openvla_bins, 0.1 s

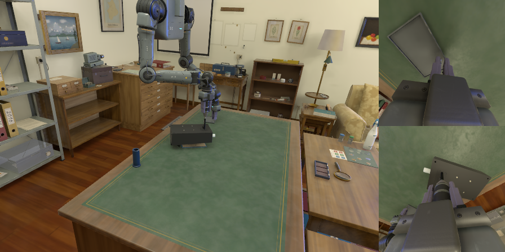R 105 -102 1486, -2 93 37, -80 21 -56, 37. L 213 -69 1984, 0 90 43, 60 34 -72, 10. Base. Camera 750, 5 -92 -40

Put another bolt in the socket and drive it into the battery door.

128 129 128 128 128 128 74 128 128 128 128 128 128 27 128 128 128
